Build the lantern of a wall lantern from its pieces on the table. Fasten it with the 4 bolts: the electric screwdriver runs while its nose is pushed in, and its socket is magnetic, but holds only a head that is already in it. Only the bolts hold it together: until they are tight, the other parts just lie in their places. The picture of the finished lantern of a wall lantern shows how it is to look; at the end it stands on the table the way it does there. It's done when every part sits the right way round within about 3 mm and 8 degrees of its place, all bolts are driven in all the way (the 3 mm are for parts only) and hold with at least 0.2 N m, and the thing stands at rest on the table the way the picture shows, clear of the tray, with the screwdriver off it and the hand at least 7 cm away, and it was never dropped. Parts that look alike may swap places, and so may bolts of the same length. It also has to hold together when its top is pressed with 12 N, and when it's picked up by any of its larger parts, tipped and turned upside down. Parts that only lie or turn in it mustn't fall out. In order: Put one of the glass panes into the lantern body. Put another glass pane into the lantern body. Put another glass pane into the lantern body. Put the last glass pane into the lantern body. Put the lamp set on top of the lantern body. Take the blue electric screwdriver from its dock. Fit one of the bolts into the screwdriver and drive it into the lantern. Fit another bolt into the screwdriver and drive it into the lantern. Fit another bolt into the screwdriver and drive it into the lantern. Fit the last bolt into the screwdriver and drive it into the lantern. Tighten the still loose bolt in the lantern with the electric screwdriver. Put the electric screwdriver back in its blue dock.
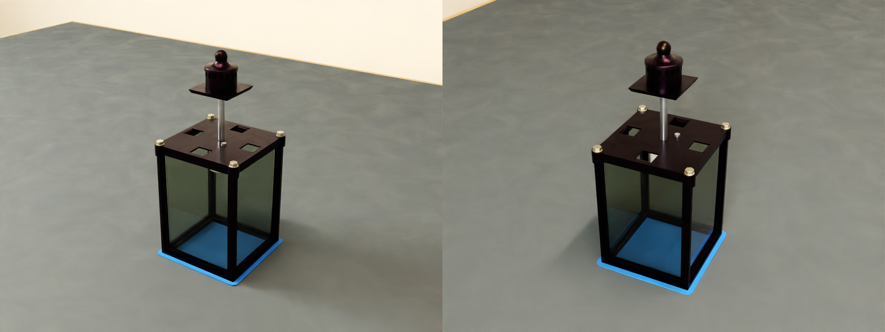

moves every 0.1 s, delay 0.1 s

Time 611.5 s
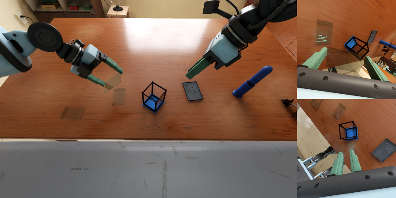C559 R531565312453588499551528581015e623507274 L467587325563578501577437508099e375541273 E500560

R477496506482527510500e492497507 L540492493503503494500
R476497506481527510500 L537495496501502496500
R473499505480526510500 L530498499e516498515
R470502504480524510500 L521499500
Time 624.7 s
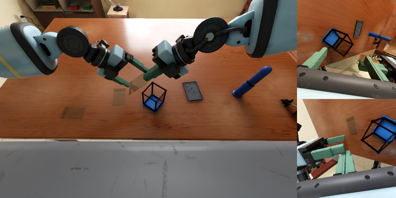C559 R498576316429571499571571501000e603509290 L490583322571571501571429501099e385542282 E500560

hold
hold
L498498500
L494494500
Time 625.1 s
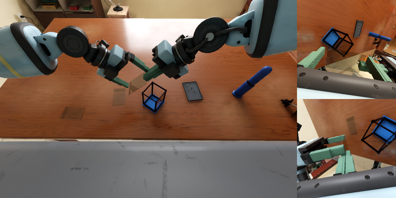C559 R497576316429571499571571501000e603509290 L490583322571571501571429501110e385542282 E500560

L487489500
L477487499500500502500
R501499502 L468491497500500505500
R506497506 L461506494500501509500
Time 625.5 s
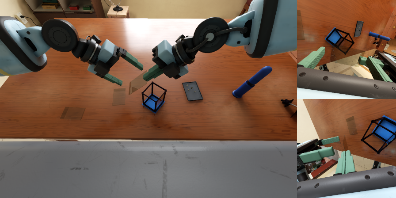C559 R498576316429571499571571501000e603509290 L483579321569572501572431501110e381541279 E500560

R511495510501497498500 L457520492501501512500e483494482
R517494514503490494500 L456526492501501514500
R518494513506484491500 L456526492500501514500
R514496509507480489500 L455526492500501514500
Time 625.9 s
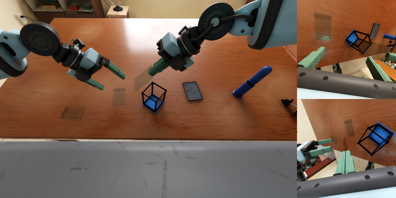C559 R502574320432574496573568507000e605511289 L467585318558582501582442500110e373538271 E500560

R510498505506477488500 L455526491500501515500
R508498503505476489500e480495509 L455525491500502515500e489497484
R508498503505475490500 L456525491500502515500
R508498503504475491500 L456524491501501514500
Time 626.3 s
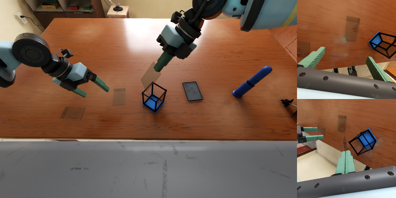C559 R508572323451585483575552542000e600511292 L445598314537593500593464498110e368538264 E500560

R508500503502475491500 L455525490500501514500
R508503503500475493500 L455525491500501515500
R507507502499479494500 L457524492500501514500
R504512501499487496500 L460522492500501513500e494500489
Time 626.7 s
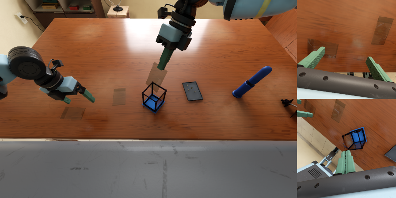C559 R511572325468590471561543566000e591512296 L428608310519598500598481496110e364539257 E500560

R502512500500494499500e494504503 L465518493500501511500
L475512496500501508500
R500500500 L484507498500501506500
L492505498500500503500
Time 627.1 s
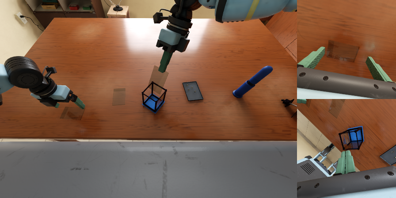C559 R512576325474591467554542573000e588513298 L412615307502600500600498495110e362539252 E500560

hold
hold
L501500500
hold
hold
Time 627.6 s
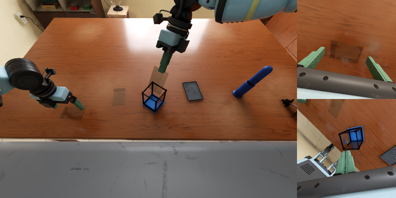C559 R512576324474591467554542573000e588513298 L411616306500600500600500495110e362539252 E500560

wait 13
R499503500
R499509499500500499500
R498516497
R497522496
